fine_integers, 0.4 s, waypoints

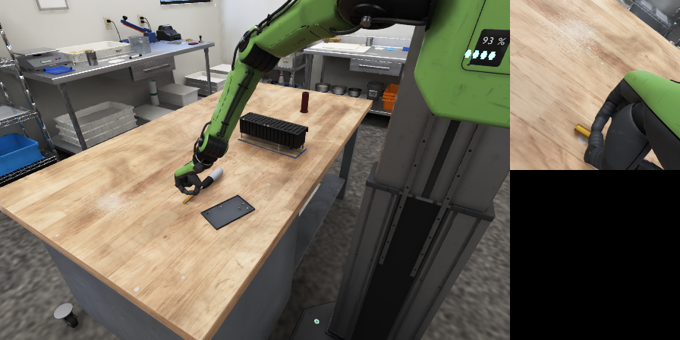R 55 -643 31, 5 4 -100, 9 -99 -4, 0, tips 17 38 105, 19 51 108, 7 45 64, -10 42 57. Base. Camera 582 -71 606, -72 -43 -54, -51 86 0
5460,-64315,3082,-30969,-1440,-852,0,1740,3849,10549,1923,5133,10753,655,4457,6438,-993,4221,5745,0,0,0

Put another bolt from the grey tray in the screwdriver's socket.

5739,-65255,2114,-31474,454,-1330,0,1846,4257,10360,1960,4926,10643,651,4433,6502,-988,4142,5804,-2,0,11
